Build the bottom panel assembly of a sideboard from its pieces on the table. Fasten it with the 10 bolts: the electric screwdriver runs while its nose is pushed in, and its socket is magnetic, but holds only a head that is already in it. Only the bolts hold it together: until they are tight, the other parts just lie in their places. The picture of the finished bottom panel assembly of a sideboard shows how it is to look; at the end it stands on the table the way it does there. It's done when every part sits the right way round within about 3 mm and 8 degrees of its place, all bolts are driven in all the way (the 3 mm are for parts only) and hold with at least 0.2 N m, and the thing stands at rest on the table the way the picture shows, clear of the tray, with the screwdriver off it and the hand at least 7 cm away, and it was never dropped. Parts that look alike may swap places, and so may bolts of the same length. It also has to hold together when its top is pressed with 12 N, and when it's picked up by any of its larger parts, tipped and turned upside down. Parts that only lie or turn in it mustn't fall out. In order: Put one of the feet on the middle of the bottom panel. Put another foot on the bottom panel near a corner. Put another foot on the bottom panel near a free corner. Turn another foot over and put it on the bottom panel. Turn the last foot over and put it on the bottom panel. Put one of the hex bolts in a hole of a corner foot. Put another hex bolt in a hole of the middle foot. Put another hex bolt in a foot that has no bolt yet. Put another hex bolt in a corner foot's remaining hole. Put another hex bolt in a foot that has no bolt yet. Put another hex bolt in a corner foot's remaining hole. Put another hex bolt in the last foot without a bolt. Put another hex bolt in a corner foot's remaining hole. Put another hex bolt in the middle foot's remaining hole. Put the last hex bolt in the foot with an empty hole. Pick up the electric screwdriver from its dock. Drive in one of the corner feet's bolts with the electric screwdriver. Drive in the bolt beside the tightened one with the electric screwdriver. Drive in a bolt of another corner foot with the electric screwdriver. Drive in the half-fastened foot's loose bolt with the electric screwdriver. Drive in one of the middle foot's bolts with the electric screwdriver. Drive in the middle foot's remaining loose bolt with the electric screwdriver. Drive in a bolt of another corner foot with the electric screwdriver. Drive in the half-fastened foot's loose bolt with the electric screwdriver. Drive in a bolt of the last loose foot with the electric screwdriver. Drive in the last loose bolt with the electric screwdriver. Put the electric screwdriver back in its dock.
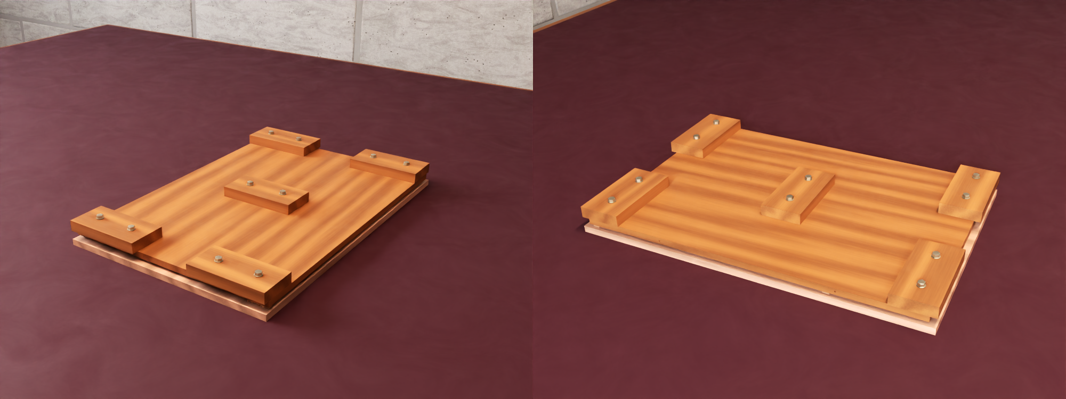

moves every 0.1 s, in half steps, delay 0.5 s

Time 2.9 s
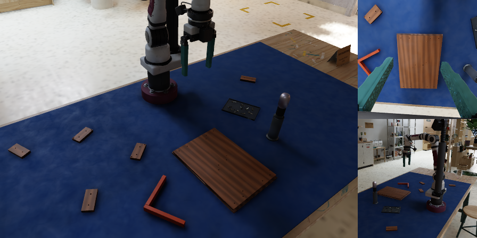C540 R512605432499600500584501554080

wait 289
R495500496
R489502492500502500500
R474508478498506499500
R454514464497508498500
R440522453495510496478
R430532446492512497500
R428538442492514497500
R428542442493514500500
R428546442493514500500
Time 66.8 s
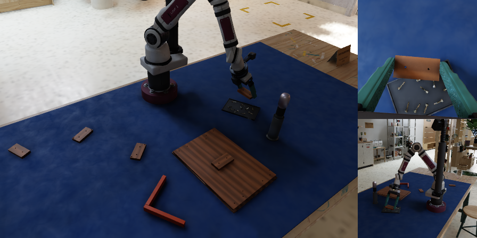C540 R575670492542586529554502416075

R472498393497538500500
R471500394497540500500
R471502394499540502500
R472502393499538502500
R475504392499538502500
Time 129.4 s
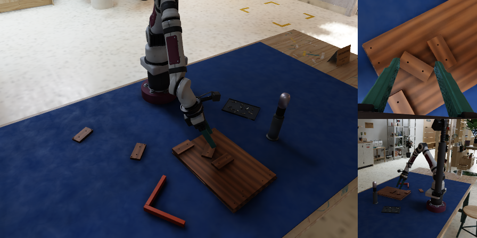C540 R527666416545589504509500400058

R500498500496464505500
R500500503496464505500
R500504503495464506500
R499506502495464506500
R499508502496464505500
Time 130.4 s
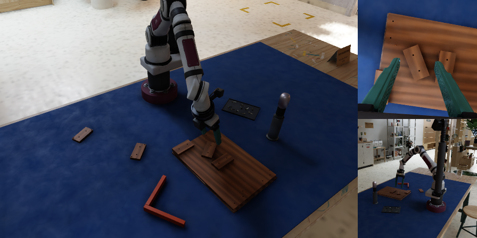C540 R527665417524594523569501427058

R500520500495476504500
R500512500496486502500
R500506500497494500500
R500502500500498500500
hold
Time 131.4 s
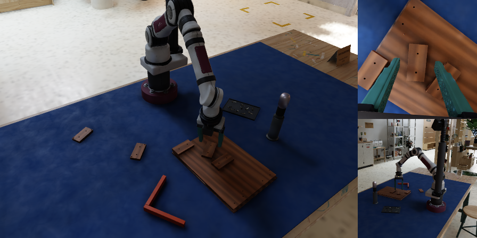C540 R527671418510596525592501462058

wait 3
R500504500
R500510500
R500520500
R500530500
R500532500
R500530500
R502522501
R502514501
R500506500
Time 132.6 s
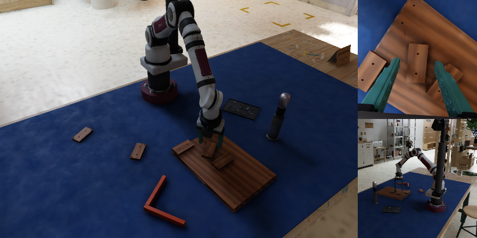C540 R527674418510596525592501461058

hold
hold
R500500500500500500460
R500500500500500500460
R500500500500500500460
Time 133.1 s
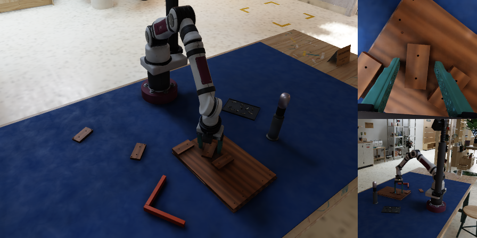C540 R527680418510596525592501461058

R500500500500500500460
R500500500500500500463
hold
hold
hold
hold
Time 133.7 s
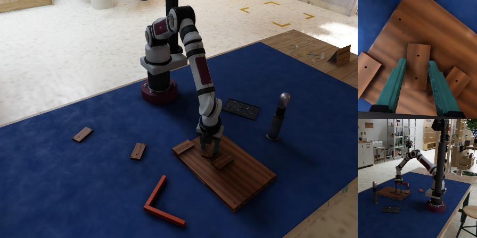C540 R527680418510596525592501461036

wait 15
R500498500
R500488500
R500480503
R501480506500502500500
R501482508500508500500
R500480517500516500500
R499478529500524500500
R500482537502532501500
R502488541503534500500
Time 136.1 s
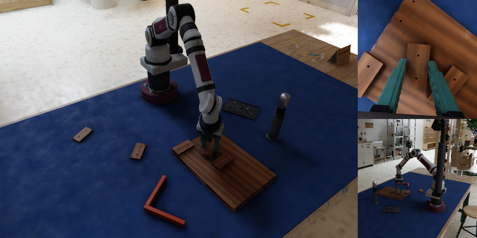C540 R527677418510597524592501461036

R501498543503536500500
R499508542503536500500
R500518537502532501500
R501522533502528501500
R499520524502520501500
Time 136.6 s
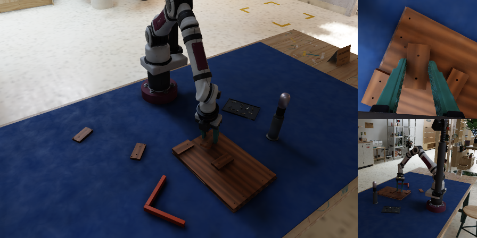C540 R527672425514597521583500443036

R499514514500512500500
hold
hold
hold
hold
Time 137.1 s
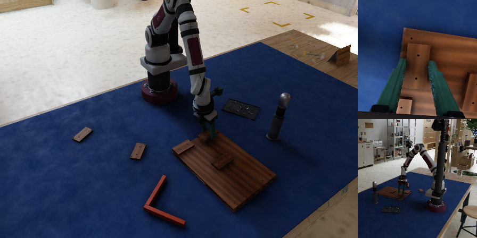C540 R527676434520596518563501423036

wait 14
R500500503
R502502507
R508502513
R512504521
R512504524
R510504520501500498500
R508504513
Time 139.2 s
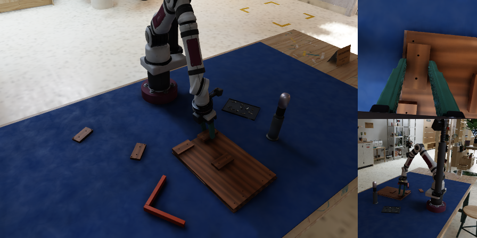C540 R527677436520596517561501421036

R504504508
hold
hold
hold
hold
